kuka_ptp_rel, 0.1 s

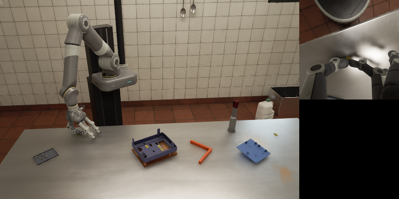R joints 60 34 5 122 -2 28 -106, 330 -350 10, 7 6 -100, 78 62 9, 0, tips 0 -13 158, 30 115 164, 0 9 160, -30 115 165. Torso joints 705. Base. Camera 1587 -640 883, -75 47 -47, 54 84 -2

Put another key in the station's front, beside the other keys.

PTP_REL {A1 0.02, A2 -0.49, A3 0.02, A4 0.06, A5 -0.13, A6 0.49, A7 -0.09}
